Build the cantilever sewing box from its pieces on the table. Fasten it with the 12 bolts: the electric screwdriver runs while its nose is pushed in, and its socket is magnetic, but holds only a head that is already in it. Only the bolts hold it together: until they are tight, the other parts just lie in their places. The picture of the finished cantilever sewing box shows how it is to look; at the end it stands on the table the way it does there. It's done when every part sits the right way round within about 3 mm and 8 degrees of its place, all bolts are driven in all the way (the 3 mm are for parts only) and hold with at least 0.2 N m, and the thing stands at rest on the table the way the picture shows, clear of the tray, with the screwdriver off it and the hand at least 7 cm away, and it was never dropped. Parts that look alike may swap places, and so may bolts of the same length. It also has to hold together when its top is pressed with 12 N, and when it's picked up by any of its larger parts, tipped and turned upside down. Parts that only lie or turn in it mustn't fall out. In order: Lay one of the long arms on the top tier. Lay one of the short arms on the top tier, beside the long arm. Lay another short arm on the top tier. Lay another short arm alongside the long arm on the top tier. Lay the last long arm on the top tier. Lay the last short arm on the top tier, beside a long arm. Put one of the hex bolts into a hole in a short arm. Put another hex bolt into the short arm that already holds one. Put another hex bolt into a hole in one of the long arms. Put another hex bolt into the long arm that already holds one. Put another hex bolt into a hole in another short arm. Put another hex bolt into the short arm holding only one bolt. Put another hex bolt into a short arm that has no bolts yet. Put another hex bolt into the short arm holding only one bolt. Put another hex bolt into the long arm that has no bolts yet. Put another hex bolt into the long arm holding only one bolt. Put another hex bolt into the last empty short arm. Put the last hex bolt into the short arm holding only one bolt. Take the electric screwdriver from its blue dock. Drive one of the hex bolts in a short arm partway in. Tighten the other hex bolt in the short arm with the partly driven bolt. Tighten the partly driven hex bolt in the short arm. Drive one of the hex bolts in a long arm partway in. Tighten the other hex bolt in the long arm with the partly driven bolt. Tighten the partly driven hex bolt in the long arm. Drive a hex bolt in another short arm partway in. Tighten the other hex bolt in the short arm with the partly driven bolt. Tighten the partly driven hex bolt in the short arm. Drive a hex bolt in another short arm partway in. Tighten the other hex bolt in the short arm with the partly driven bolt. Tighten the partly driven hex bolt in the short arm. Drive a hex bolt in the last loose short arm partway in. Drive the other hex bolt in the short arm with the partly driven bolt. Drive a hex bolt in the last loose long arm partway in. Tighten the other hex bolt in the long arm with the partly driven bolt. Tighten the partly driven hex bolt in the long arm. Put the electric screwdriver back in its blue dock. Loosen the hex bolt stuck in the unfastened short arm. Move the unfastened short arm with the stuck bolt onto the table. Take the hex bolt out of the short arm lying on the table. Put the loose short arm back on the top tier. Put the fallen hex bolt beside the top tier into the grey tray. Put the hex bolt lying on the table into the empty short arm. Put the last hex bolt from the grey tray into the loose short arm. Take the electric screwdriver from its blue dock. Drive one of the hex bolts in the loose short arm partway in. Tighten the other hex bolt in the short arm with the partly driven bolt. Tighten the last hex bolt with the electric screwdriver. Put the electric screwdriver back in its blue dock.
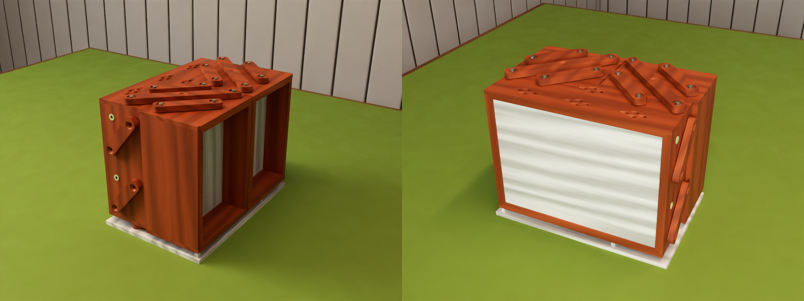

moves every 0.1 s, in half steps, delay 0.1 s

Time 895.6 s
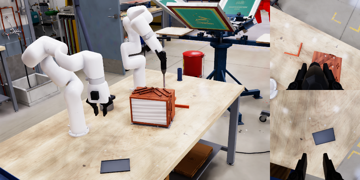C523 R447658557500600500598500478034e363594624 L533629664550586494488500401035e486587774

L500504500500500500500
L500504500
L500504500
hold
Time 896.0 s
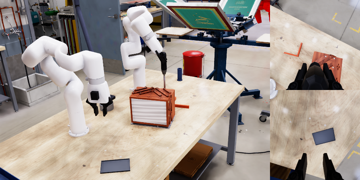C523 R447658557501600500598500478034e363594624 L533630664550586494488500401035e486587774

L498504500
hold
hold
hold
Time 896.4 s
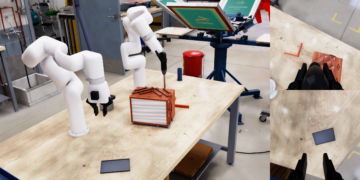C523 R447658557501600500598500478034e363594624 L533630664551586494488500401035e486587774

L500502500
hold
hold
hold
hold
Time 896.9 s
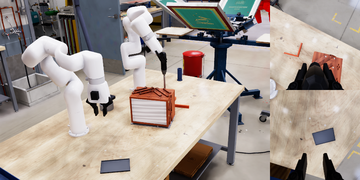C523 R447658557501600500598500478034e363594624 L533630664551586494488500401035e486587774

L500500500
hold
hold
hold
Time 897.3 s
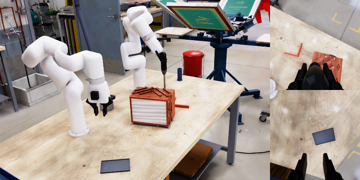C523 R447658557501600500598500478034e363594624 L533630664551586494488501401035e486587774

hold
hold
hold
hold
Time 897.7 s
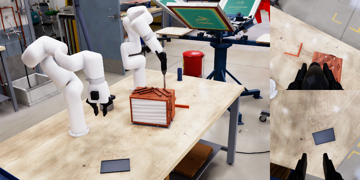C523 R447658557501600500598500478034e363594624 L533630664551586494488501401035e486587774

hold
L498500500
L494500499
hold
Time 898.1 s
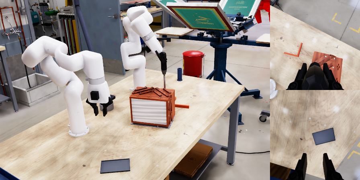C523 R447658557501600500598500478034e363594624 L533630664551586494488500401035e486587774

L494500497
L496502498
L494502499
L496500500
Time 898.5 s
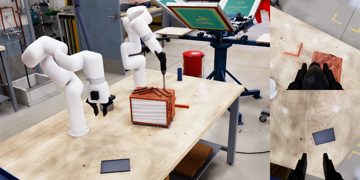C523 R447658557501600500598500478034e363594624 L532630664551586494488501401035e486587773

hold
L502500502
L504500502
L504500504
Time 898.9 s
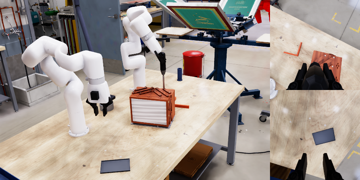C523 R447658557501600500598500478034e363594624 L532630664550586494488500401035e486587774

L504500502
hold
L500502498
hold
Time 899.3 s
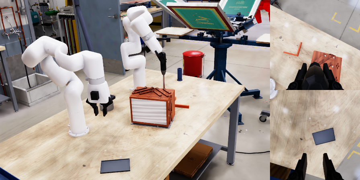C523 R447658557501600500598500478034e363594624 L532630664550586494488500401035e486587774

hold
L498500500
hold
hold
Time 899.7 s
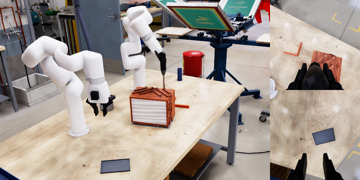C523 R447658557501600500598500478034e363594624 L532630664550586494488500401035e486587774

hold
hold
hold
hold
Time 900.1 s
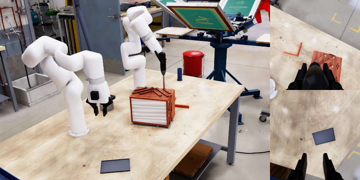C523 R447658557501600500598500478034e363594624 L532630664550586494488500401035e486587774

hold
hold
L500502502
hold
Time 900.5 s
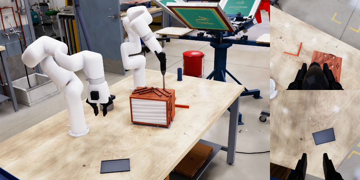C523 R447658557501600500598500478034e363594624 L532630664550586494488500401035e486587774

L502506504
L502510502
L502514504
L500514504
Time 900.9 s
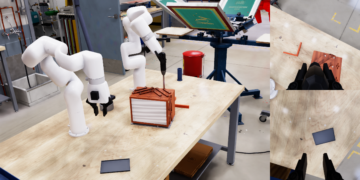C523 R447658557501600500598500478034e363594624 L532631664550586493488500401035e486587774

L500514504
hold
hold
hold
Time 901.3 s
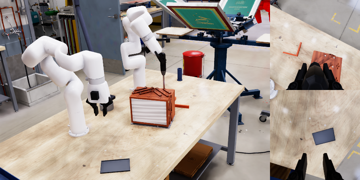C523 R447658557501600500598500478034e363594624 L532631665550586493488499401035e486587775

L502512502
hold
hold
hold
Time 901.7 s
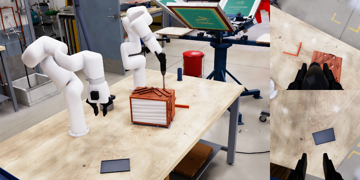C523 R447658557501600500598500478034e363594624 L532631665550586493488499401035e486587775

L500514504
hold
L502512502
L502508500
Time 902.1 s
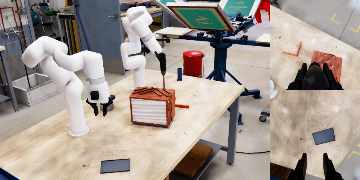C523 R447658557501600500598500478034e363594624 L532631665550586493488499401035e486587775

L502500500
L502498500
L502500500
L500500500
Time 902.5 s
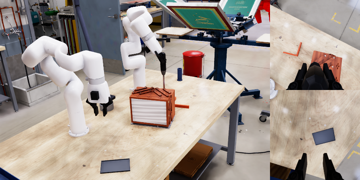C523 R447658557501600500598500478034e363594624 L532631664550586493488499401035e486587774

hold
hold
hold
hold
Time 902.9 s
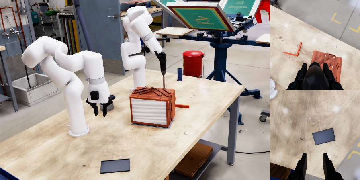C523 R447658557501600500598500478034e363594624 L532631664550586493488500401035e486587774

hold
hold
L500506502
L500512502
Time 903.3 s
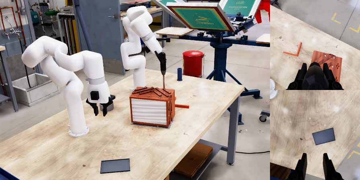C523 R447658557501600500598500478034e363594624 L532631664550586493488500401035e486587774

L500516504
L500516504
hold
hold
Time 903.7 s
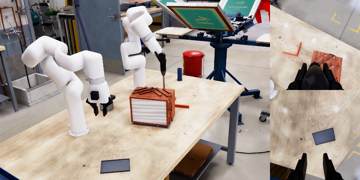C523 R447658557501600500598500478034e363594624 L532632665550586493488499401035e486587775

hold
hold
L500512502
hold
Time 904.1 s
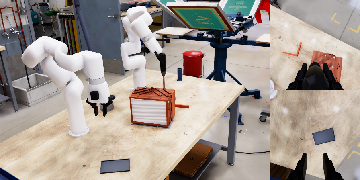C523 R447658557501600500598500478034e363594624 L532632665550586493488499401035e486587775

L502514502
hold
hold
hold
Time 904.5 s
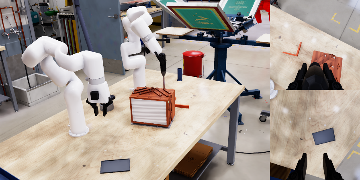C523 R447658557501600500598500478034e363594624 L532632665550586493488499401035e486587775

hold
hold
L500512502
hold
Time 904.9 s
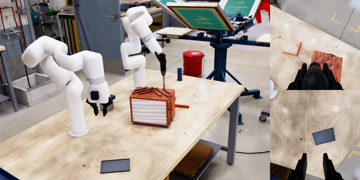C523 R447658557501600500598500478034e363594624 L532632665550586493488499401035e486587775

L500512502
hold
hold
L500512502
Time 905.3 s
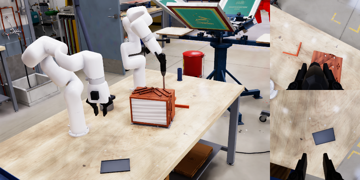C523 R447658557501600500598500478034e363594624 L532632665550586493488499401035e486587775

hold
L500514502
hold
hold
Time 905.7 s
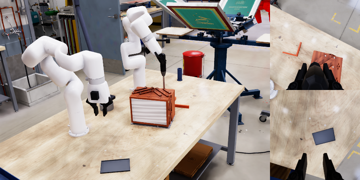C523 R447658557501600500598500478034e363594624 L532632665551586493488499401035e486587775

hold
hold
hold
hold
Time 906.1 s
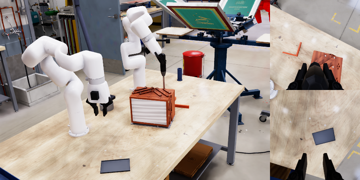C523 R447658557501600500598500478034e363594624 L532632665551586493488499401035e486587775

hold
hold
hold
hold
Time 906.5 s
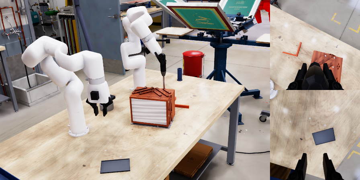C523 R447658557501600500598500478034e363594624 L532632665551586493488499401035e486587775

hold
hold
hold
hold
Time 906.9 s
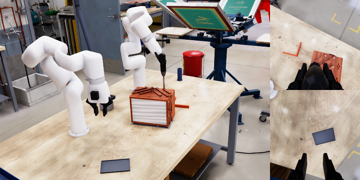C523 R447658557501600500598500478034e363594624 L532632665551586493488499401035e486587775

L502508502
L502502500
L502496500
L500496498
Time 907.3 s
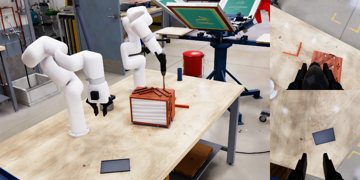C523 R447658557501600500598500478034e363594624 L532632664550586493488499401035e486587775

L500498498
hold
hold
hold
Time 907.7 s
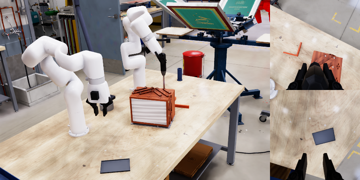C523 R447658557501600500598500478034e363594624 L532631664550586494488500401035e486587774

hold
hold
L500498502
L500490500
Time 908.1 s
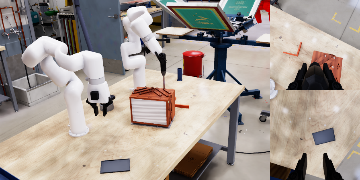C523 R447658557501600500598500478034e363594624 L532631664550586494488500401035e486587774

L500478500
L501466494502502500500
L505462487500508500500
L513476473500518500500
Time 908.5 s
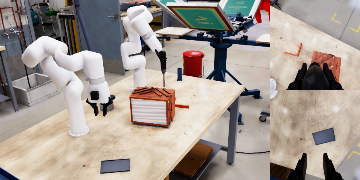C523 R447658557501600500598500478034e363594624 L532627663550586494486500401035e486587773

L524482458500526500500
L527488445500534500500
L529492443498536500500
L523492452498532500500
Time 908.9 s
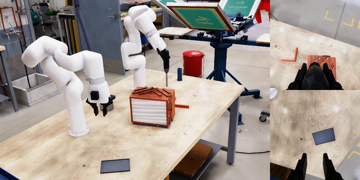C523 R447658557500600500598500478034e363594624 L537625655548587485468501405035e489587769

L517496464498524500500
L508496479498514498500
hold
hold
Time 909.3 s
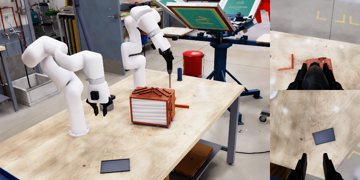C523 R447658557501600500598500478034e363594624 L540624648545586477454500411035e491586766

hold
hold
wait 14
L498504500
L496510502
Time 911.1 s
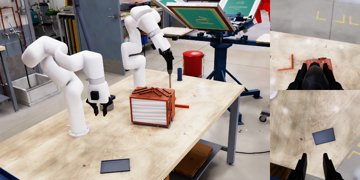C523 R447658557501600500598500478034e363594624 L540624649545586477455500411035e490586766

L494518503
L492516503500500500500
L494516503
L498514500
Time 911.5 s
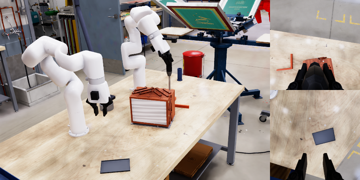C523 R447658557501600500598500478034e363594624 L539628649545586477455500411035e490586767

L500510500
L500508500
L500504500
L500502500
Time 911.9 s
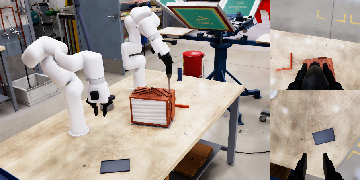C523 R447658557501600500598500478034e363594624 L539630649545586477455500411035e490586767

L500504500
L500506502
hold
hold
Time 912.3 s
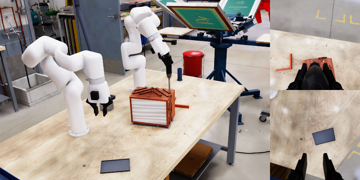C523 R447658557501600500598500478034e363594624 L539630649545586477455500411035e490586768

hold
hold
hold
hold
